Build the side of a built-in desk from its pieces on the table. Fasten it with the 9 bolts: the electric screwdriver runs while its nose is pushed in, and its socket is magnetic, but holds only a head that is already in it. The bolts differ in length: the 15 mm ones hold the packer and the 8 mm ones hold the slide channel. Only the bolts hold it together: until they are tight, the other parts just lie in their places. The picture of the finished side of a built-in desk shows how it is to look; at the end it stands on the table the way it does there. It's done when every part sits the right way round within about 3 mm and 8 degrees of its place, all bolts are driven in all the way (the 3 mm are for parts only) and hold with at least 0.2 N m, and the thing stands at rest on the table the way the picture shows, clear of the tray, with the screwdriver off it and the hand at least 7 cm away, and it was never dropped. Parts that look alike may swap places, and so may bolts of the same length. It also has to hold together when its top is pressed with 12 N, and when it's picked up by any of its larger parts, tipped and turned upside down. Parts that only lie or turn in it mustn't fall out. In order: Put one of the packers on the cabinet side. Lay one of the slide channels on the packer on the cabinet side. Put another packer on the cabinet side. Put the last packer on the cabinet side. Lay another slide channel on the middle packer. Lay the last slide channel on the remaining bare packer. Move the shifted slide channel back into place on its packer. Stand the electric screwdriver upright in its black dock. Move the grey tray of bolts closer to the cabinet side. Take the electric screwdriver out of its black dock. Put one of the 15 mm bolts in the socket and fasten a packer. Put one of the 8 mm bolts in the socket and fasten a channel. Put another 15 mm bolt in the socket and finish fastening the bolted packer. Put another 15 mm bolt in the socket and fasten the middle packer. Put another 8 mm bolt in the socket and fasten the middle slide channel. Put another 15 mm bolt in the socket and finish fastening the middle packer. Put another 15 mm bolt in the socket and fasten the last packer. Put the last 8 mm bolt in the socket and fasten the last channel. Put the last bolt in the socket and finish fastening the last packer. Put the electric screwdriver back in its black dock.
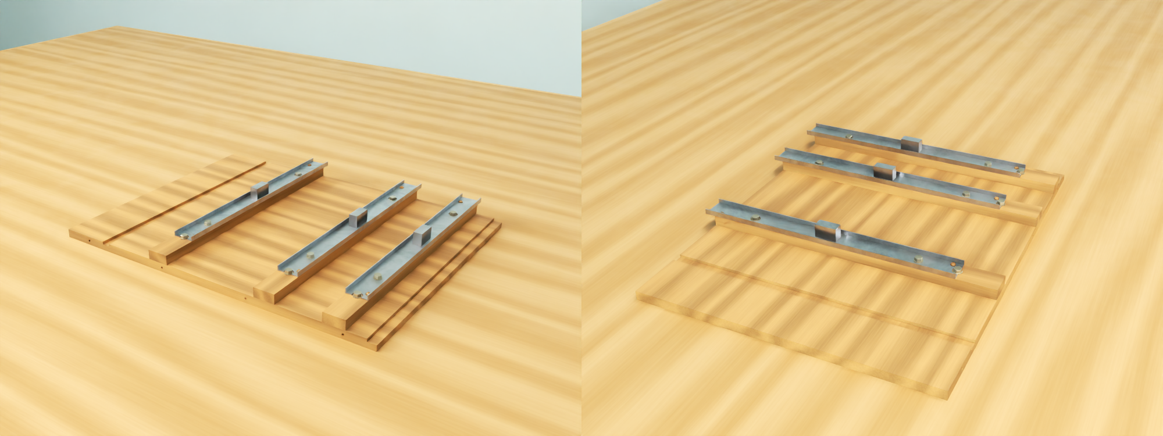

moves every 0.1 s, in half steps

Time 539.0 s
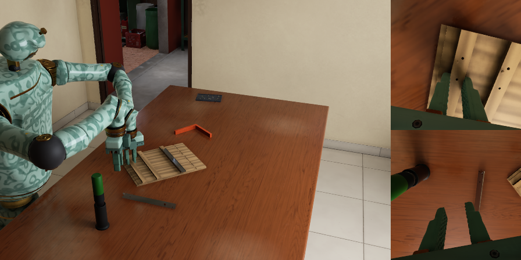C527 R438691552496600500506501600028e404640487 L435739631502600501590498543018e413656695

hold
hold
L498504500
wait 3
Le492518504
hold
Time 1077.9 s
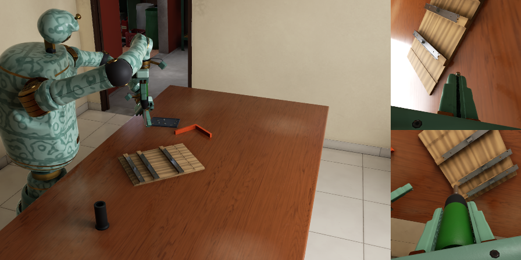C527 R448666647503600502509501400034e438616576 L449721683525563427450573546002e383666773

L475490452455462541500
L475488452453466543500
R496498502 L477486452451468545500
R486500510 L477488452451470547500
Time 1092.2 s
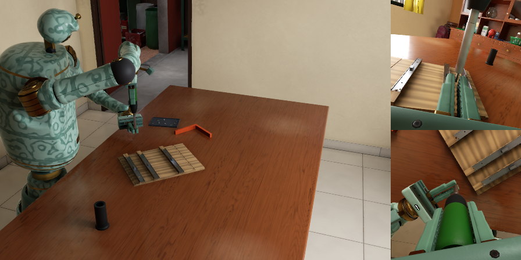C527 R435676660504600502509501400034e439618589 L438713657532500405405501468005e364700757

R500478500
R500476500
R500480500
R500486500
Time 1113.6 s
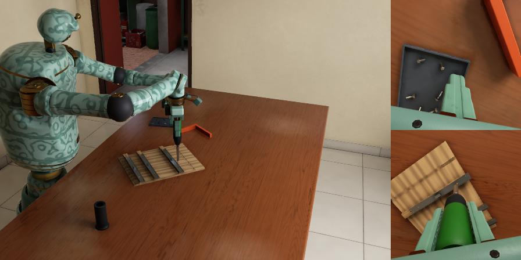C527 R483693617504600502509501400034e439640561 L475737722501600497487498401000e406680750

L502506496
L502504498
L500502500
hold
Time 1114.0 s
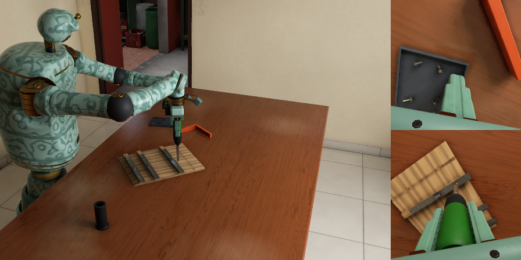C527 R483693617504600502509501400034e439640561 L475738722501600497487498401000e407680749

L498500500
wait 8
L498500500
hold
hold
L498502500
hold
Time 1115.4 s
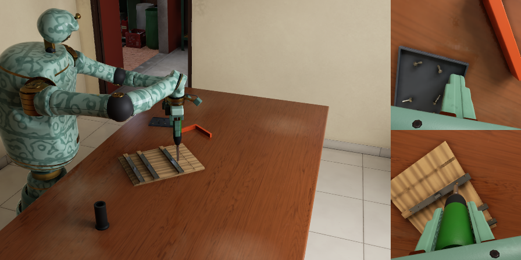C527 R483693617504600502509501400034e439640561 L475739722501600497487498401000e407680749

hold
L500500500
hold
L498500504
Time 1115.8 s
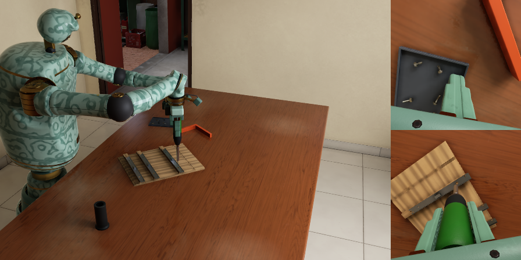C527 R483693617504600502509501400034e439640561 L475739722501600497487498401000e407680749

L498500506
L498500508
L500500508
L500502508
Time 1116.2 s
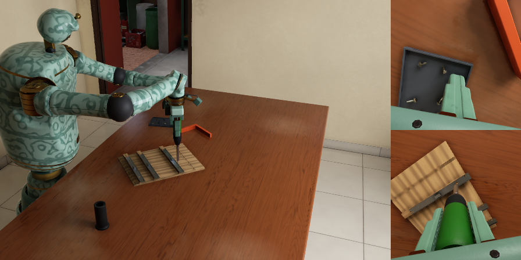C527 R483693617504600502509501400034e439640561 L475739724501600497487498401000e406680749

L500500508
L498500508
L500500510
L500500508
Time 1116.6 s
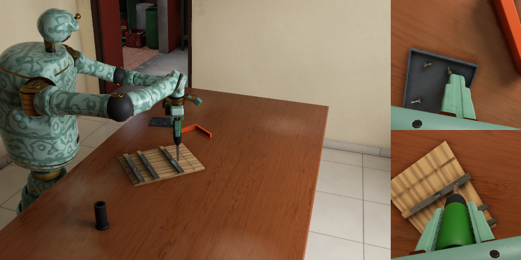C527 R483693617504600502509501400034e439640561 L475739725501600497487498401000e406680750

L500500508
L498500508
L498500508
L500500508
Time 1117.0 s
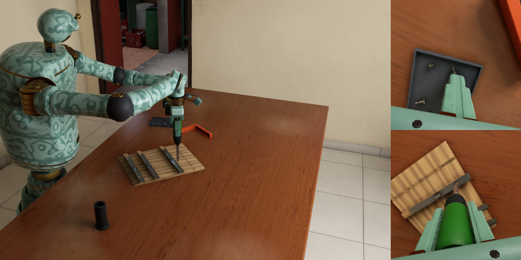C527 R483693617504600502509501400034e439640561 L475739727501600497487498401000e406680750

L500500506
hold
hold
hold
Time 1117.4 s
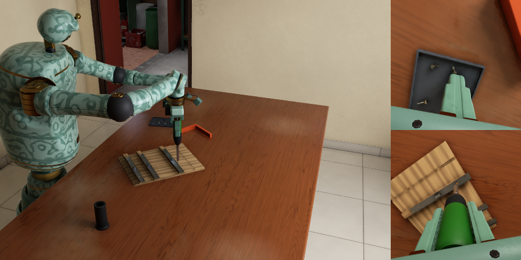C527 R483693617504600502509501400034e439640561 L475739728501600497487498401000e406680751

hold
hold
hold
hold
hold
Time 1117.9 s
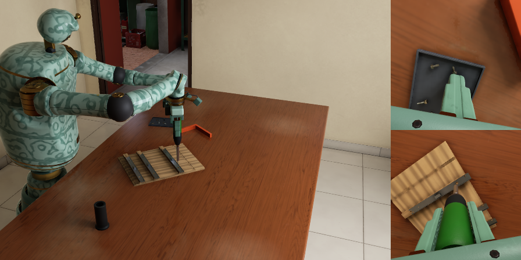C527 R483693617504600502509501400034e439640561 L475739728501600497487498401000e406680751

L498498502
L498494502
L498490500
L498486500500500500514
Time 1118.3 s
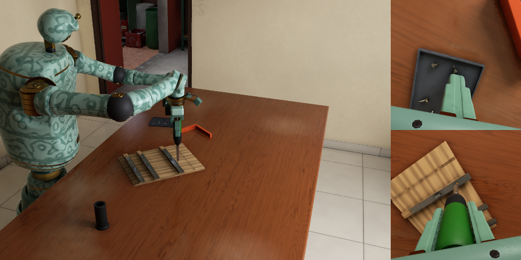C527 R483693617504600502509501400034e439640561 L475738728501600497487497401000e406679751

L492484500500500500507
L484482498500500500507
L480486494
L480492494
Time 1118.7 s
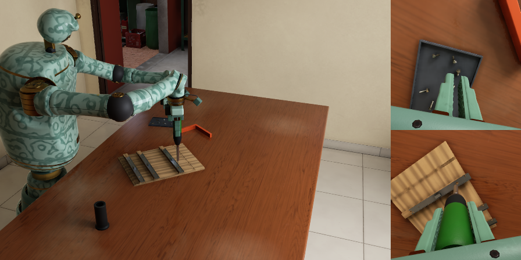C527 R483693617504600502509501400034e439640561 L472735727501600497487498401008e404678753

L484496496
hold
hold
hold
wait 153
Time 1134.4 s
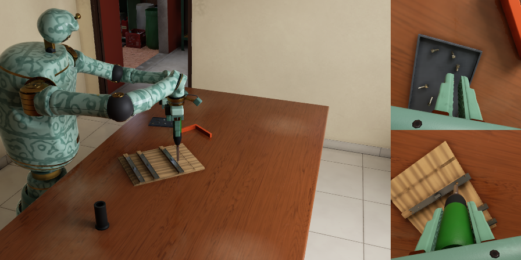C527 R483693617504600502509501400034e439640561 L471734727501600497487497401008e403678754

hold
hold
hold
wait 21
R498500498 L500502500500498500500
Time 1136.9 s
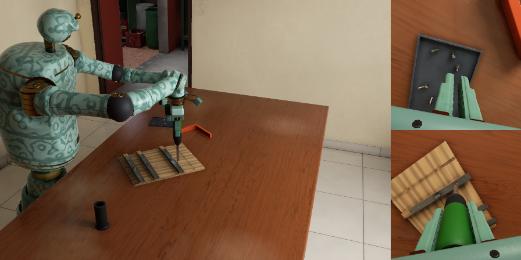C527 R483693617504600502509501400034e439640561 L471734727501600497487497401008e403678754

R498504496 L500508500500494500500
R498508496 L500512498500492500500
R498510498 L500512498500494500500
R498508498 L500510498500496500500
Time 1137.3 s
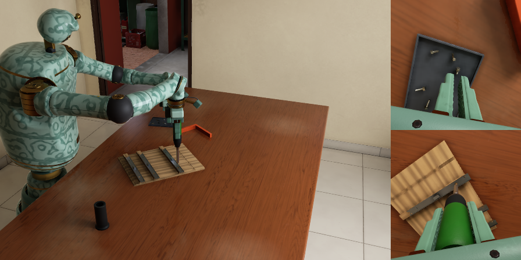C527 R483695616504600502509502400034e439641560 L471737727500600497492497400008e403679754

R498506498 L500510500500496500500
R500502498 L500508500
R500502500 L500508500500498498500
R498500500 L498506500
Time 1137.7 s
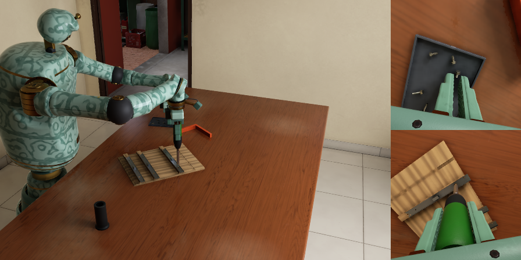C527 R483697616504600502509501400034e439642560 L472739727501600497494497400008e403680753

R498500500 L498506500500498500500
R498500500 L498504500
R498502500 L500504500
R500500500
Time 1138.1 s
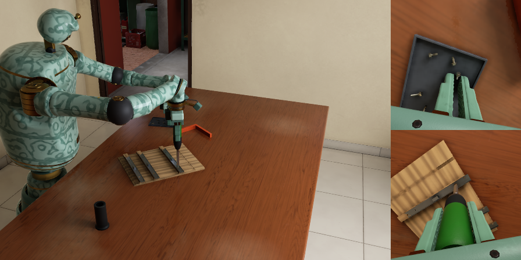C527 R483697616504600502509501400034e439643560 L472740727501600497495497400008e403681753

R502498498 L498500500
R500498502
R498498504
R496498502
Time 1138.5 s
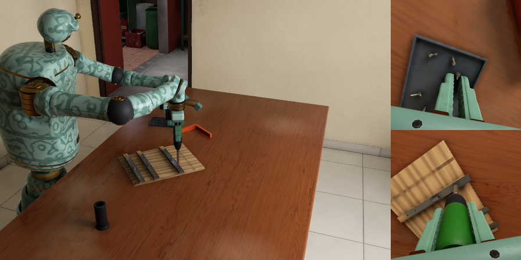C527 R483698616504600502509501400034e439643560 L472740727501600497495498400008e403681753

R494498500
R496498496
R498498496
R502498498
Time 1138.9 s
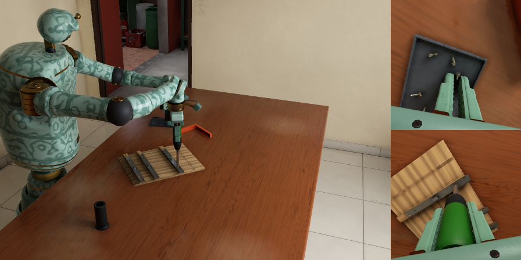C527 R483698616505600502509502400034e439643560 L472740727501600497495497400008e403681753

R504498500
R502500502
R498500502
R496502500
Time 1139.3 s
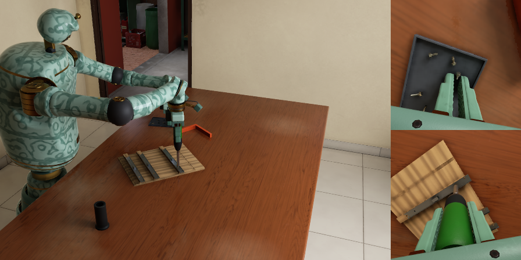C527 R483699616504600502509501400034e439643560 L472740727501600497495498400008e403681753

R498502500
hold
hold
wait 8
R498498500
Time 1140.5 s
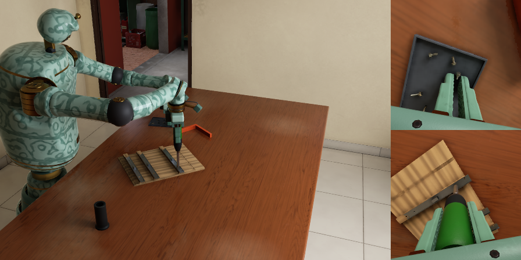C527 R483699616504600502509501400034e439644560 L472740727501600497495497400008e403681753

R498500500
hold
hold
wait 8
R498500500
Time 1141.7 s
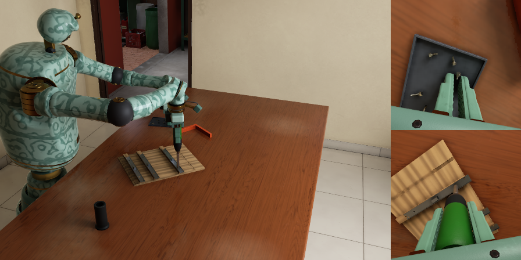C527 R483700616504600502509501400034e439644560 L472740727501600497495497400008e403681753

hold
hold
R500502500
hold
hold
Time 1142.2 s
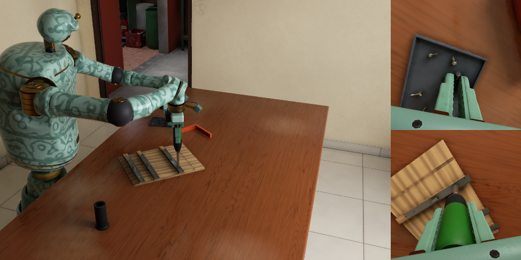C527 R483700616504600502509501400034e439644560 L471740727501600497495497400008e403681753

hold
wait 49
R498504500
R498506500
hold
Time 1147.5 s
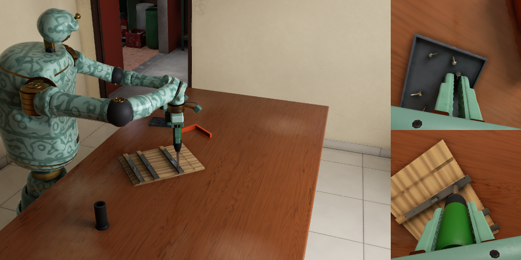C527 R483700616505600502509501400034e439644560 L471740727501600497495497400008e403681753

R500504500
hold
R500506500
hold
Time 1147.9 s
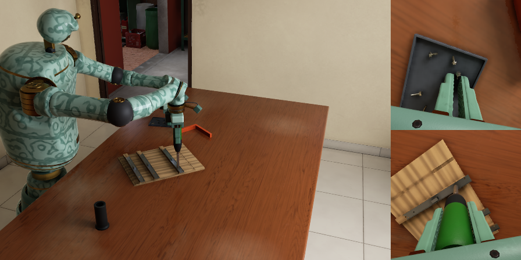C527 R483700616504600502509501400034e439644560 L471740727501600497495497400008e403681753

hold
hold
R498506500
hold
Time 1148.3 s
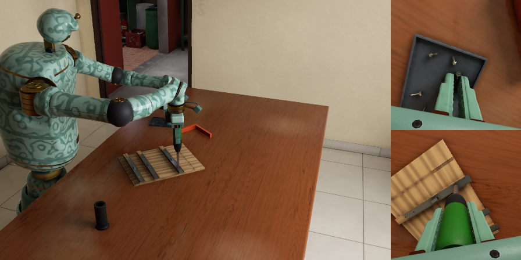C527 R483700616505600502509501400034e439644560 L471740727501600497495497400008e403681753

hold
hold
R500506500
hold
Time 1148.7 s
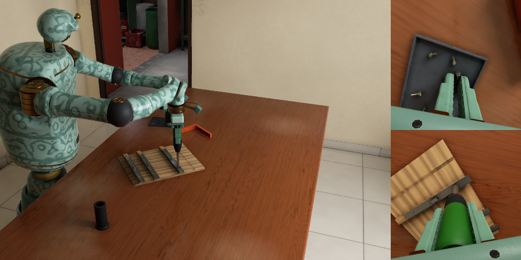C527 R483701616504600502509501400034e439645560 L471740727501600497495497400008e403681753

hold
hold
R498506500
hold
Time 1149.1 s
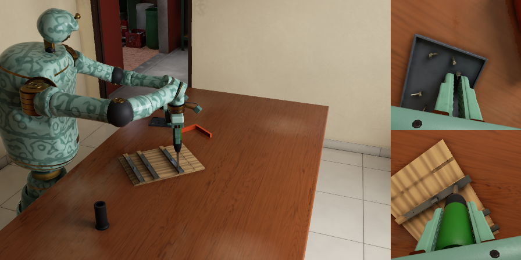C527 R483701616505600502509501400034e439645560 L471740727501600497495497400008e403681753

R500506500
R500506500
hold
hold
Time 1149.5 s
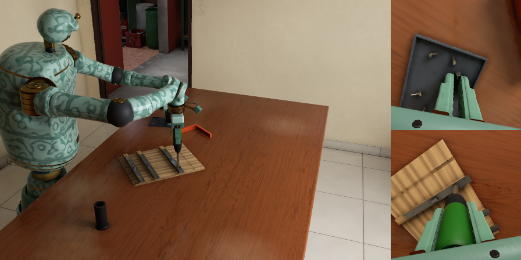C527 R483701616504600502509501400034e439645560 L471740727501600497495497400008e403681753

R500506500
hold
hold
R498506500
